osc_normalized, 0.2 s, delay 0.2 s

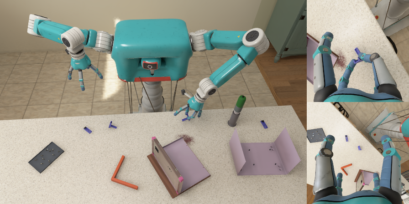R 335 -317 328, 0 1 -100, 0 100 1, 126, tips 0 -73 123, 72 0 123, 0 72 123, -72 0 123. L 381 181 73, 8 -38 -92, -98 -20 0, 10, tips 0 11 123, 75 0 122, 0 -13 123, -75 0 122. Base. Camera 1151 -21 1088, -65 2 -76, 3 100 -1

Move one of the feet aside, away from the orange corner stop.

[0.000, 0.000, 0.000, 0.000, 0.000, 0.000, -1.00, 0.000, 0.000, 0.000, 0.000, 0.000, 0.000, 0.000, 0.000, 0.000, 0.000, 0.000, 0.000, 0.005, 0.061, -0.071, 0.000, 0.000, 0.000, 1.00, 0.000, 0.000, 0.000, 0.000, 0.000, 0.000, 0.000, 0.000, 0.000, 0.000, 0.000, 0.000, 0.000, 0.000, 0.000]
